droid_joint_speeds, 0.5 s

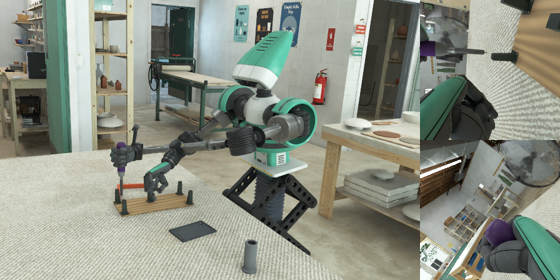R joints 52 15 -36 67 127 -28 1, 673 35 261, -1 99 12, 100 0 9, 0, tips 35 63 103, 20 35 71, 5 36 68, -10 33 63, -22 32 60. L joints 93 15 -106 90 34 -89 57, 571 58 92, 17 63 -76, -97 26 -1, 0, tips 21 -44 81, 17 -48 124, 6 -43 74, -10 -40 66, -22 -39 60. Torso joints 227. Base. Camera 1080 1352 686, -48 -84 -25, -87 48 5

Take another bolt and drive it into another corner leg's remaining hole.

[-0.04, -0.02, 0.06, -0.06, 0.02, -0.07, -0.09, 1.00, 0.000, 0.000, 0.000, 0.000, 0.000, 0.000, 0.000, 0.000, 0.000, 0.000, 0.000, 0.000, 0.000, 0.000, 0.000, 0.00, 0.00, 0.00, 0.00, 0.00, 0.00, 0.00, 1.00, 0.000, 0.000, 0.000, 0.000, 0.000, 0.000, 0.000, 0.000, 0.000, 0.000, 0.000, 0.000, 0.000, 0.000, 0.000, 0.000, 0.000, 0.000, 0.000]
